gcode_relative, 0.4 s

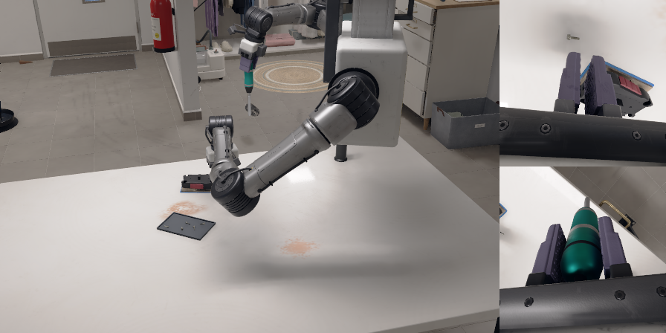R 403 -339 329, 25 -8 -97, -33 -95 0, 32. L 429 7 70, 0 1 -100, 91 43 0, 9. Base. Camera 62 1579 948, 16 -87 -46, -99 -17 -2

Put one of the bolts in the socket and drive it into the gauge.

T1 G91 G1 X0.0 Y0.0 Z0.0 A0.0 B0.0 C0.0 S0.0
T2 G91 G1 X1.5 Y-0.1 Z-3.1 A-2.5 B-1.6 C32.2 S9.2
